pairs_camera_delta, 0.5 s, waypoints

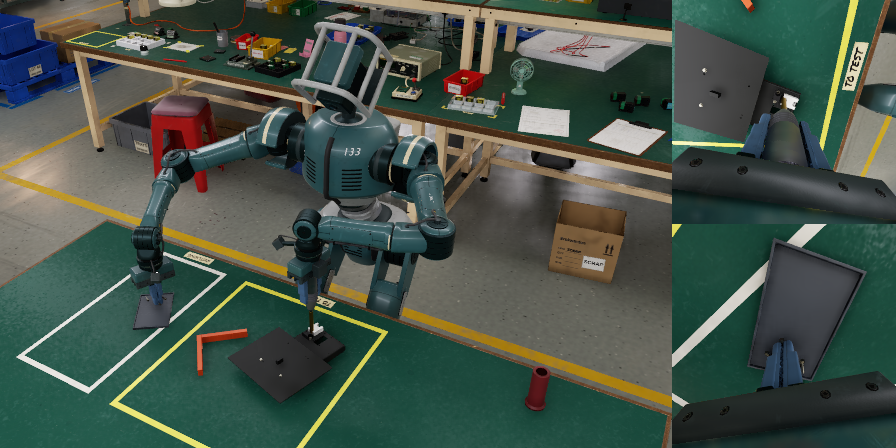R -507 215 1897, 1 85 53, -82 31 -49, 2. L -65 177 1687, 1 84 54, 63 -42 65, 37. Base. Camera 1202, -1 -85 -53

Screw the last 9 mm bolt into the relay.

R: position x=+8 y=-13 z=-12 rotation rx=-1.5 ry=+0.7 rz=-2.1 grip=-2 | L: position x=-3 y=-11 z=-5 rotation rx=+0.0 ry=-0.1 rz=+0.2 grip=-37 | base forward=+0 left=+0 turn_left=+0.0
